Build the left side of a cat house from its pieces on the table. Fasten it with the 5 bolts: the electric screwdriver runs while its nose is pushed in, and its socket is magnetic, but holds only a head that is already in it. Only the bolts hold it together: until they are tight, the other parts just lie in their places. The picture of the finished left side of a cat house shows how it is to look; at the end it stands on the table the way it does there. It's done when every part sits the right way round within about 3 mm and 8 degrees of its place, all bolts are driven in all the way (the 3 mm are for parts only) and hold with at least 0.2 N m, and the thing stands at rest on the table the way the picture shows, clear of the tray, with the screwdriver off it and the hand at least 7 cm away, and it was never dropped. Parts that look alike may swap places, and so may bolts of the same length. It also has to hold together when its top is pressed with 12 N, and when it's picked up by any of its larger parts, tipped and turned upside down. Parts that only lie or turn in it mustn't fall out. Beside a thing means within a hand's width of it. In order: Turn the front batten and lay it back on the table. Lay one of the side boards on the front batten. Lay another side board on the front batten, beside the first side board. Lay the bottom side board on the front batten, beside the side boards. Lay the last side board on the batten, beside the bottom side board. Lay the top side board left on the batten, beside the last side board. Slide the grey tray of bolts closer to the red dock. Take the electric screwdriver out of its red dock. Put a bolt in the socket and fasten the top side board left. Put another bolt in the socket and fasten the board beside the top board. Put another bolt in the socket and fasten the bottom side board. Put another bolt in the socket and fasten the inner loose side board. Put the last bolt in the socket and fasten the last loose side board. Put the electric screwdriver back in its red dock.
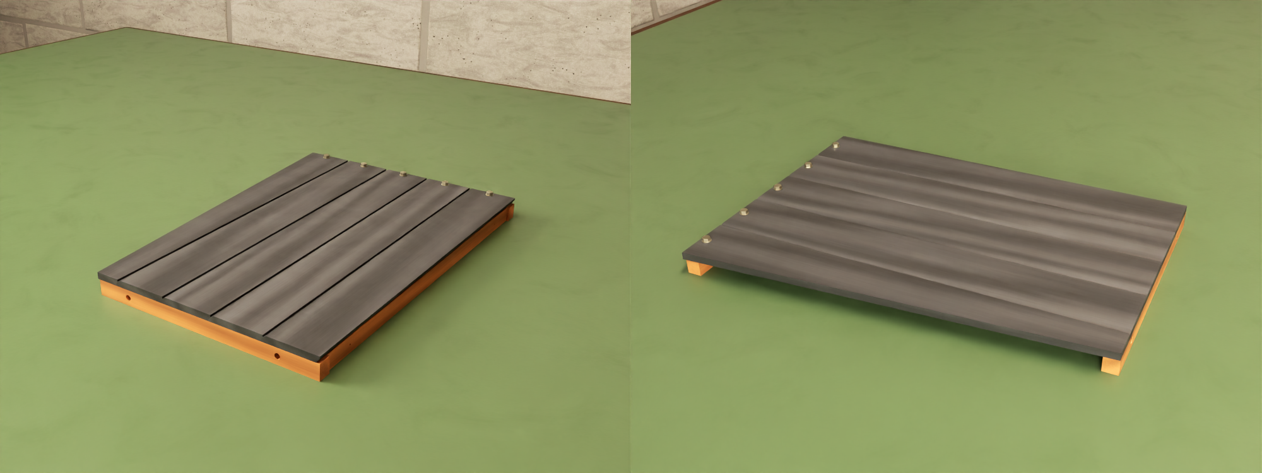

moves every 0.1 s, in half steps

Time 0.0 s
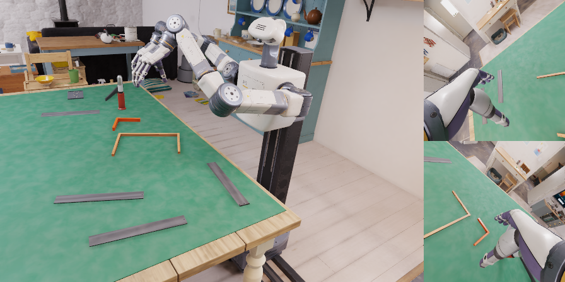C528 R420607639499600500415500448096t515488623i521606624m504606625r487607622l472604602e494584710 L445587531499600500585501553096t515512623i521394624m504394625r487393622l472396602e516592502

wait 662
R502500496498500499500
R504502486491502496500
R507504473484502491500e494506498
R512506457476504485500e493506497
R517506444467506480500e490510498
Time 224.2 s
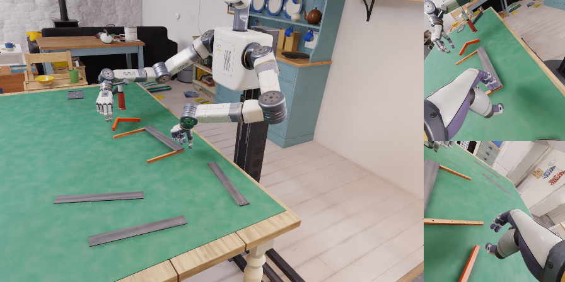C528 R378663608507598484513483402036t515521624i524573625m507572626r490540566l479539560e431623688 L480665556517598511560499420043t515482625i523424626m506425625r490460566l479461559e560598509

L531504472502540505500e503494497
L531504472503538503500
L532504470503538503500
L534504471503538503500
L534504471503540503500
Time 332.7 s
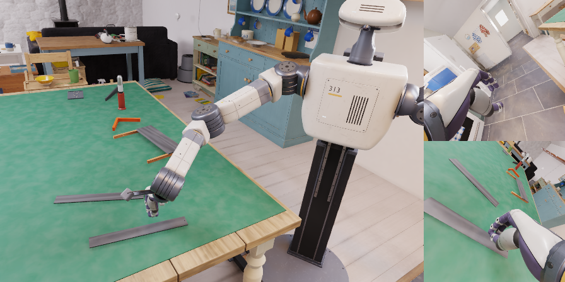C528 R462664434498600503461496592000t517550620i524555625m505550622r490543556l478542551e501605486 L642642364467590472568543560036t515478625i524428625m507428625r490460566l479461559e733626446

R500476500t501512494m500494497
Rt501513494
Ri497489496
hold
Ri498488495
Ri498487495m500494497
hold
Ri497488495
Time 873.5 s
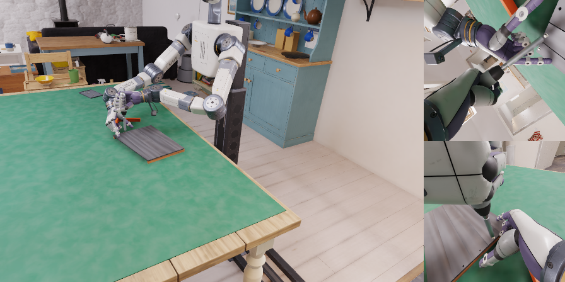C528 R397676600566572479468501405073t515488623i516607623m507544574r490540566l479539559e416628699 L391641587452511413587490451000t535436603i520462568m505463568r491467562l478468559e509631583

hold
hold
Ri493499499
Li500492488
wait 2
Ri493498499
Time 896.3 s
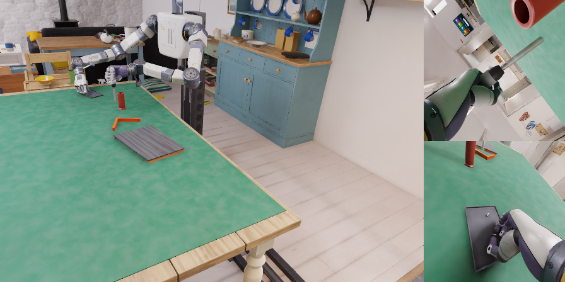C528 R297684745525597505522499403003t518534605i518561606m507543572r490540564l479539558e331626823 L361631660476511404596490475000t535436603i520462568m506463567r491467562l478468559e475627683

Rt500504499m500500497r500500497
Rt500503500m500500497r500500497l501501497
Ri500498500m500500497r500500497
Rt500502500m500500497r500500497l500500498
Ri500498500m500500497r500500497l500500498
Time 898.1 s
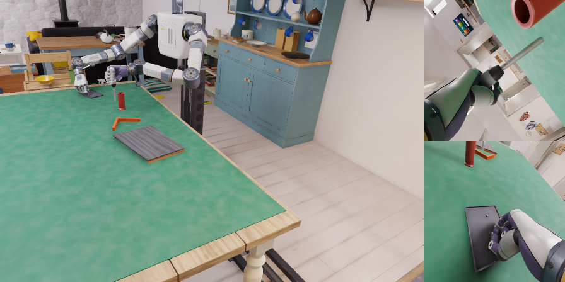C528 R297684745525597505522499403000t518541604i519554606m507545563r490543556l478542551e331626823 L361631660476511404596490475000t535436603i520462568m505463567r491467562l477468559e475627683

Rt501513492i502487493m500500501
Rt502514492i503487492m500501500r500500499l500501500 Lm500492490
R502504501
R502498501m500500499
R499490502
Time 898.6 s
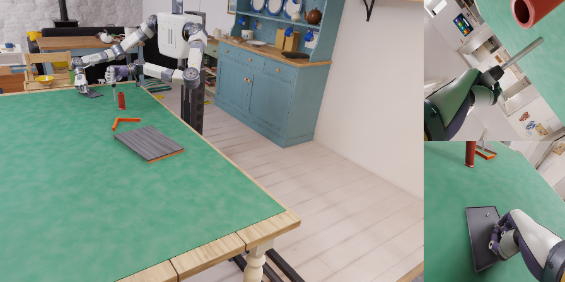C528 R297684745525597505522499403000t518541605i519554607m507545563r490543556l478542551e331626823 L361631660476511404596490475000t535436603i520462568m505463567r491467563l478468559e475627683

R499480502t502514491r500501500
R499470502i503486491
R502466501 Li500492488
R500464500
R500464500 Lr499491493
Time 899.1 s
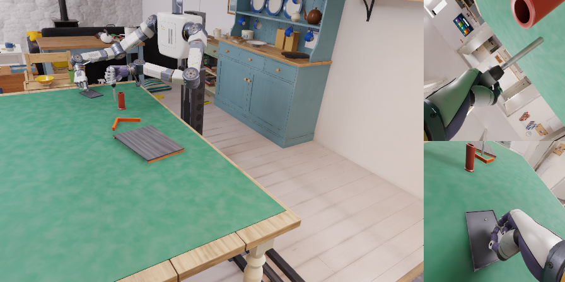C528 R297677745525597505522499403000t518541605i519554607m507545563r490543556l478542551e330625826 L361631660476511404596490475000t535436603i520462568m505463568r491467563l478468559e475627683

R498474499
R500488500
Lm500492489
hold
hold
Li501492488
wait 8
Li502492488
hold
hold
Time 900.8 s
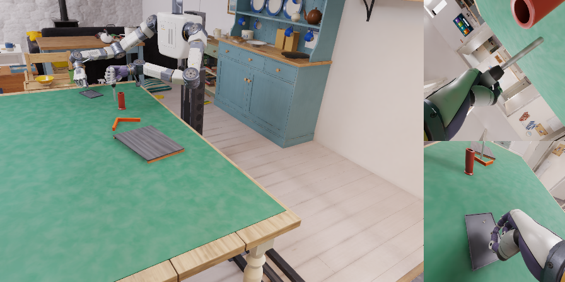C528 R297674745525597505522499403000t518541605i519554607m507545563r490543556l478542551e329624826 L361631660476511404596490475000t535436603i520462568m505463567r491467562l478468559e475627683

hold
hold
hold
Li501492488
hold
hold
hold
hold
hold
Li500492488
hold
hold
hold
hold
hold
hold
Lm500492490
hold
Li501492487
hold
hold
hold
hold
hold
hold
hold
hold
Li502492488
hold
hold
Ll499491489
Li501492488
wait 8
Li500492488
R500498500
R503496497502502496500 L498498506504498502500
R508492492502504490500 L495494511509494504500r498492493
R513488484503506484500 L490492519514488508500
R519482476503508477500 L485488526519484510500i501492488l500490488
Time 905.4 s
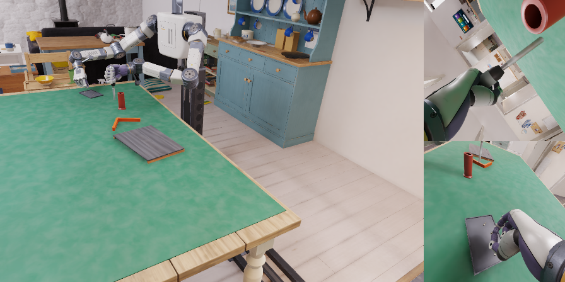C528 R299673744529595506521499402000t518541605i519554607m507545563r490543556l478542551e329624824 L361631661478514403597492477000t535436603i520462568m506463567r490467562l477468559e472628684

R524478469505508472500 L480486533522480514500
R528476466508510466500 L478484536526476515500r499491493
R528474464510510467500 L477484538528476516500
R530476465512512466500 L477484538528476516500
R533474464514512467500 L477482538528476516500
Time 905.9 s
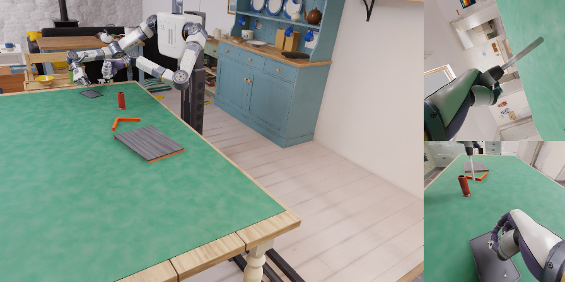C528 R307666735556582508511502401000t518541605i519554607m507545563r490543556l478542551e329622814 L355627670495534406600509498000t535436603i520462568m506463567r490467562l478468559e458634693

R533476464513512469500 L477482538528474516500
R531476463515512470500 L478482536528474516500
R531476463515514470500e502488466 L478482536528476516500
R531476463517514470500 L481484533524480515500r500491494
R532476466519514471500 L485486526521482513500
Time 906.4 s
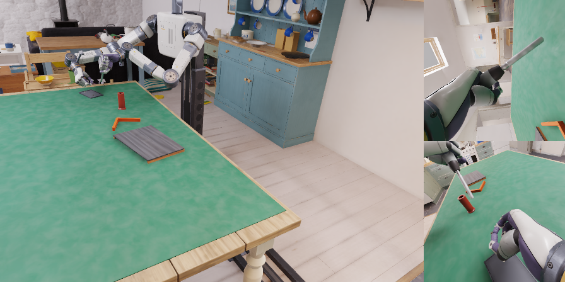C528 R315659726577563510502514401000t518541605i519554607m507545563r490543556l478542551e330620804 L350624680507555417595521522000t535436603i520462568m506463567r491467562l478468559e442635704

R535478465519514471500 L490492519514486508500
R533476464521514472500 L493494512510490507500i502492488
R533476464520514474500
R532476466519514476500
R532480470518514477500 L500498500i501492488
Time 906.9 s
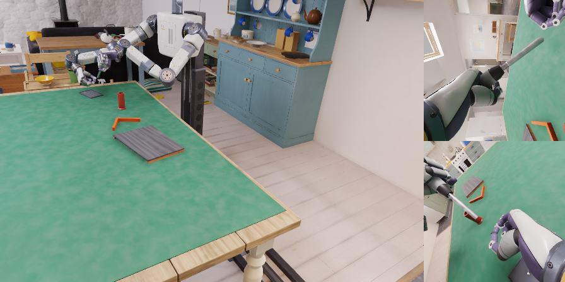C528 R324652717591541509495531405000t518541605i519554607m507545563r490543556l478542551e333620798 L349623683510561422592523530000t535436603i520462568m506463567r491467562l478468559e437635708

R526482474517512481500
R519488482512510488500 Lr499491493
R512492488506506492500
R504496495
R501498498501500498500 Lr498491493
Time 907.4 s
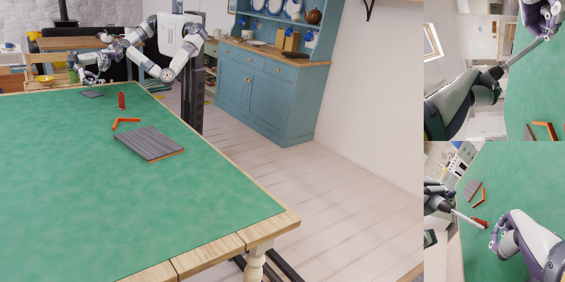C528 R328649712595531505492540409000t518541605i519554607m507545563r490543556l478542551e334621797 L348623682510561422592523530000t535436603i520462568m506463567r491467562l478468559e437635708

hold
hold
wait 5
B501504499
B503512496
B506521493
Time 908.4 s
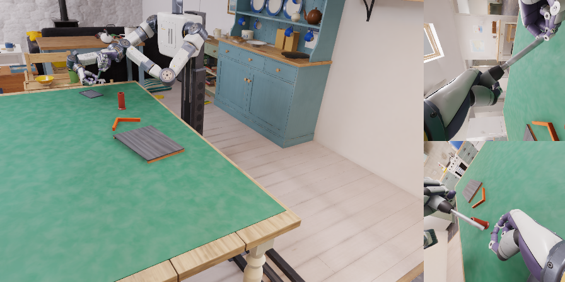C528 R329649712595530505492540409000t518541605i519554607m507545563r490543556l478542551e335621795 L349623682510561421593523530000t535436603i520462568m506463567r490467562l478468559e438635706

Lr499491494 B508530490
Ll499491488 B509538488
R503498497 Li500492488 B511545486
B512552484
B513557482
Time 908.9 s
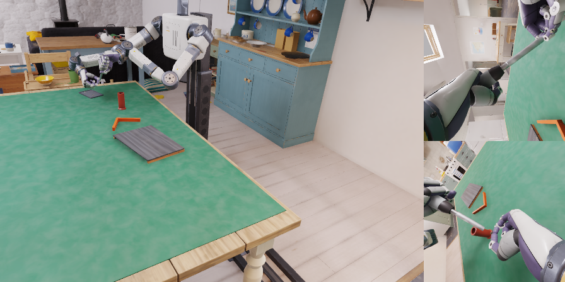C528 R336649699595530501488540409000t518541605i519554607m507545563r490543556l478542551e346621782 L355623668506561421594523525000t535436603i520462568m506463567r490467562l477468559e445635689

Li501492488r500491493 B513562480
B513566479
Lm499492489 B512568478
B511570478
Ll500490488 B510570478
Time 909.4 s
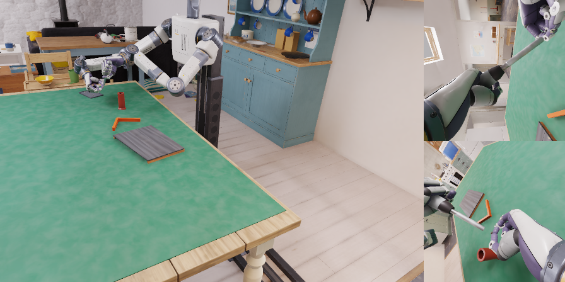C528 R349649678595530493481540410000t518541605i519554607m507545563r490543556l478542551e366621761 L365623646500561421596523518000t535436603i520462568m505463567r491467562l477468559e457635660

B509569478
B508568478
B506565480
Lr499491493 B505560481
Lm500492490 B504554483
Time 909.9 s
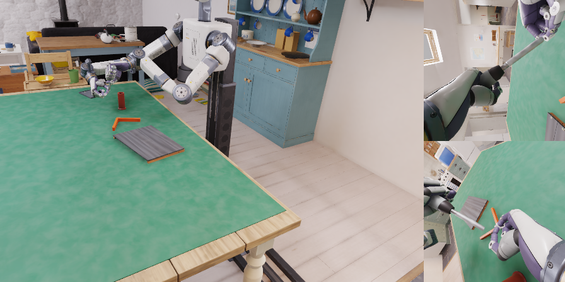C528 R362649660594530486474540412000t518541605i519554607m507545563r490543556l478542551e386621739 L375623627494561421597523511000t535436603i520462568m505463567r491467562l478468559e468635632

B502548485
Lr498491494 B501541487
B501533490
B501525492
Li502492488 B500516495
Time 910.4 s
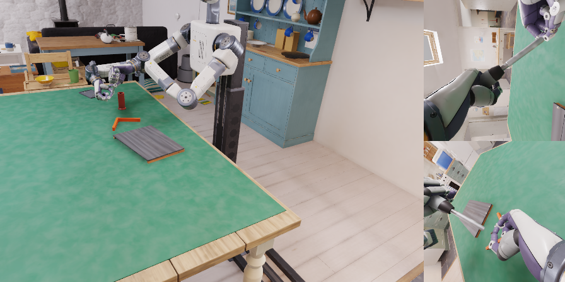C528 R371649647593531482470540414000t518541605i519554607m507545563r490543556l478542551e397621727 L383623613490561422597524506000t535436603i520462568m505463567r490467562l478468559e475635616

hold
hold
hold
Li501492488r499491493
hold
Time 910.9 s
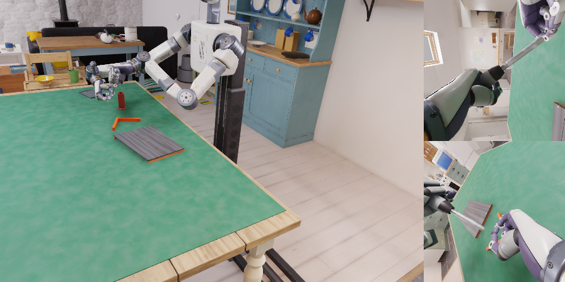C528 R371649647593530481470540414000t518541605i519554607m507545563r490543556l478542551e398621726 L383623613490561421597523506000t535436603i520462568m505463567r490467562l478468559e476635615

Lm500492489
hold
hold
hold
Lr500491493
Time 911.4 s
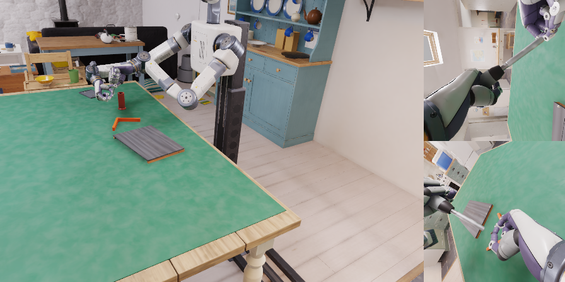C528 R372649646593530481470540414000t518541605i519554607m507545563r490543556l478542551e398621726 L383623613490561421597523506000t535436603i520462568m505463567r490467562l478468559e476635615

hold
hold
hold
hold
hold
hold
Lm500492490r499491494
hold
Lr498491494
hold
hold
Li500492488
hold
hold
Li501492488
hold
Lr499491493
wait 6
Lr500491493
hold
hold
hold
hold
hold
Li502492488r499491493
hold
hold
hold
Li501492488
Lr498491494
hold
hold
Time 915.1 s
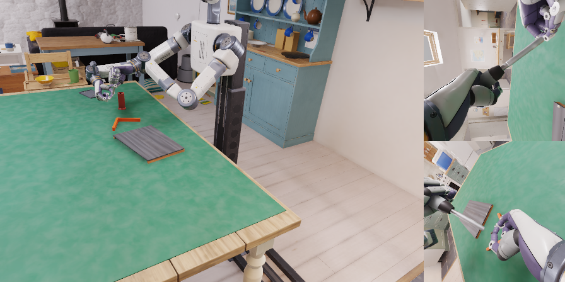C528 R372649646593530481470540414000t518541605i519554607m507545563r490543556l478542551e398621726 L384623612490561421597523506000t535436603i520462568m506463567r490467562l477468559e476635615

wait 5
Ll499491489
hold
hold
Lr499491493
hold
R503494497 Li500492488
R505490493
R506488492 Lr500491493
R506488492 Ll500491488
R505490493 Li501492488
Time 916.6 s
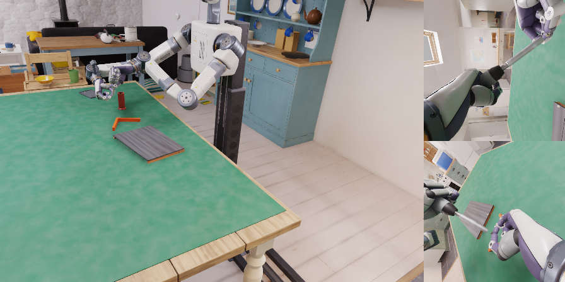C528 R373647645593531481470540414000t518541605i519554607m507545563r490543556l478542551e398621726 L384623612490561421597523506000t535436603i520462568m505463567r491467562l477468559e476635615

R502490494
R502492496
R503492497
R503494497 Lr499491493
R503494497
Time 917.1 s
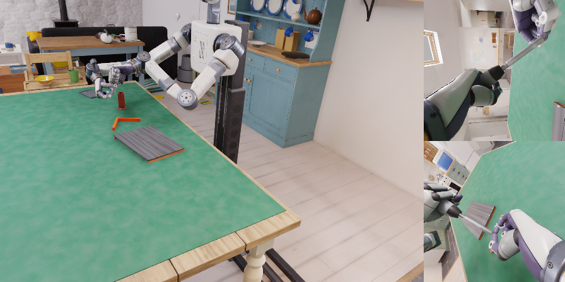C528 R373645644593530481470540414000t518541605i519554607m507545563r490543556l478542551e398621726 L384623612490561421597523506000t535436603i520462568m506463567r491467562l478468559e476635615

R502492496
R502492496
R502490496
R504488495
R504486495 Li502492488r498491494
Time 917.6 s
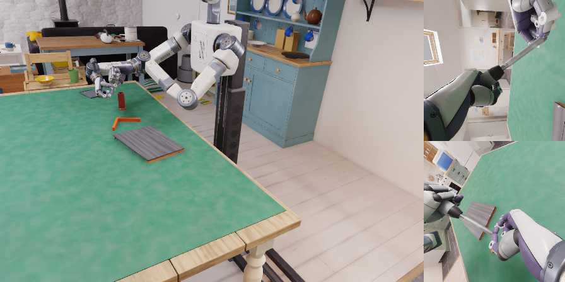C528 R373644643593530481470540414000t518541605i519554607m507545563r490543556l478542551e398621726 L384623612490562422597524506000t535436603i520462568m505463567r491467562l478468559e476635615

R504486495
hold
Rt503514491
hold
hold
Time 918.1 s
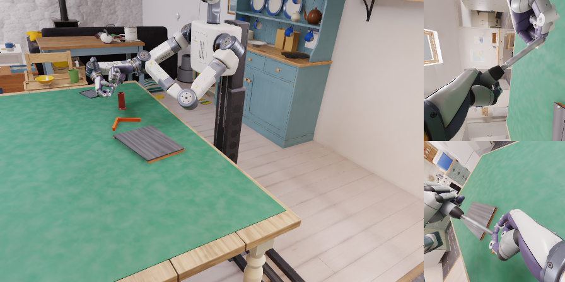C528 R374643643593530481469541414000t517541605i519554607m507545563r490543556l478542551e398621727 L384622612489562422597524506000t535436603i520462568m505463567r490467562l478468559e476635615

Li501492488r499491493
hold
R502498496
R501502498
hold
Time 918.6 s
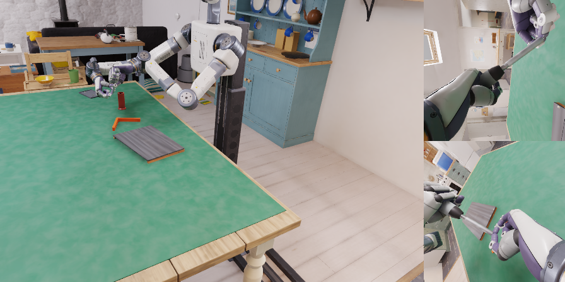C528 R374643643593530481469540414000t517541605i519554607m507545563r490543556l478542551e398621726 L384623612489562422597524506000t535436603i520462568m505463567r490467562l478468559e476635615

Lr500491494l500490488
hold
hold
hold
hold
hold
Rt504514490
Lr499491493
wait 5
Lr498491494
Li500492488
hold
hold
hold
hold
Li501492488
hold
hold
Lr500491493
hold
hold
hold
Li502492488
Ll499491489
hold
Ri503487490
hold
Rt504514491 Lr499491493
hold
hold
Li501492488
Lr498491493
hold
Lm499492490
Ll500490488
hold
hold
